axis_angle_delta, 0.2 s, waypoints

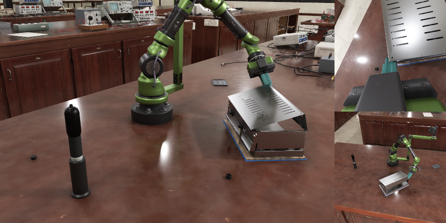R 380 255 130, 59 -34 -73, -72 -63 -29, 0. Camera 789 -906 479, -58 74 -35, 79 62 0

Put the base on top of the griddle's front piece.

position: 0.1 -0.1 -0.2; rotation: -0.79 -0.62 0.00 1.0
